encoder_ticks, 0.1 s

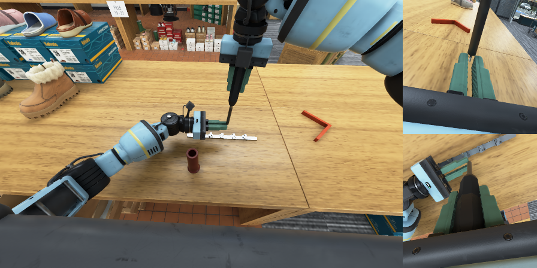R joints 131 18 -85 77 -80 101 70, 562 -80 1026, -2 1 -100, -17 -99 0, 27. L joints 75 18 -58 73 -45 45 -90, 561 -68 851, 4 -100 -4, -100 -4 0, 8. Torso joints 371. Base. Camera 202 3 1264, 60 3 -80, 5 -100 0
3544,2254,1083,2920,1139,3202,2842,27,2903,2258,1383,2878,1537,2557,1026,8,371,0,0,2048

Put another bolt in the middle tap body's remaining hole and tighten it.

3545,2254,1083,2920,1139,3203,2841,0,2919,2289,1365,2894,1524,2563,1054,22,371,0,0,2048
